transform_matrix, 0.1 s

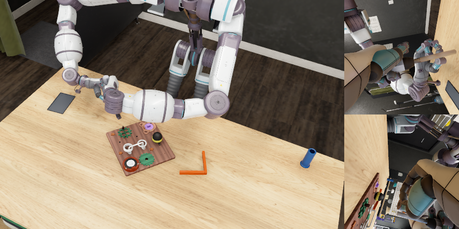R 488 -225 891, 44 86 -26, -86 49 13, 0, tips 24 49 133, 28 66 135, 9 54 85. L 545 -269 1023, -9 -92 -38, 99 -3 -14, 0, tips 84 -118 98, 31 -42 82, 7 -44 70. Base. Camera 1550 543 2149, -64 -26 -72, -43 90 5
right matrix: -0.242 -0.864 0.442 0.488 -0.167 0.486 0.858 -0.225 -0.956 0.134 -0.261 0.891; gripper: 0.000; thumb: 0.024 0.049 0.133; index: 0.028 0.066 0.135; middle: 0.009 0.054 0.085
left matrix: -0.115 0.990 -0.087 0.545 0.392 -0.035 -0.919 -0.269 -0.913 -0.140 -0.384 1.023; gripper: 0.000; thumb: 0.084 -0.118 0.098; index: 0.031 -0.042 0.082; middle: 0.007 -0.044 0.070
base: 0.000 0.000 0.000

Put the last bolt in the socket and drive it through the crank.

right matrix: -0.207 -0.891 0.403 0.483 -0.156 0.437 0.886 -0.216 -0.966 0.121 -0.229 0.891; thumb: 0.024 0.051 0.132; index: 0.028 0.065 0.134; middle: 0.008 0.054 0.084
left matrix: -0.113 0.993 -0.020 0.556 0.353 0.021 -0.935 -0.279 -0.929 -0.112 -0.353 1.032; index: 0.031 -0.044 0.078; middle: 0.008 -0.049 0.069
